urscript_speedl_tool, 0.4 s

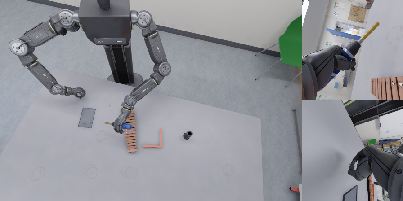R -457 1112 504, 38 87 -32, 65 0 76, 0, tips 15 34 90, 16 44 91, 5 38 55, -9 35 49, -18 35 44. L -141 994 223, 12 73 -67, 72 40 57, 0, tips 14 -48 101, 18 -59 104, 4 -34 103, -10 -49 102, -23 -48 91. Base. Camera 1137, 5 92 40, 100 -5 0

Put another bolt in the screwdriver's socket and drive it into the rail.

speedl(in_tool([0.023, 0.024, 0.028, -0.15, 0.50, -0.30]), a=5) # right
rq_move(255) # right
set_thumb([0.000, 0.000, 0.000]) # right
set_index([0.000, 0.000, 0.000]) # right
set_middle([0.000, 0.000, 0.000]) # right
set_ring([0.000, 0.000, 0.000]) # right
set_little([0.000, 0.000, 0.000]) # right
speedl(in_tool([0.000, 0.000, 0.000, 0.00, 0.00, 0.00]), a=5) # left
rq_move(255) # left
set_thumb([0.000, 0.000, 0.000]) # left
set_index([0.000, 0.000, 0.000]) # left
set_middle([0.000, 0.000, 0.000]) # left
set_ring([0.000, 0.000, 0.000]) # left
set_little([0.000, 0.000, 0.000]) # left
set_base([0.000, 0.000, 0.000])
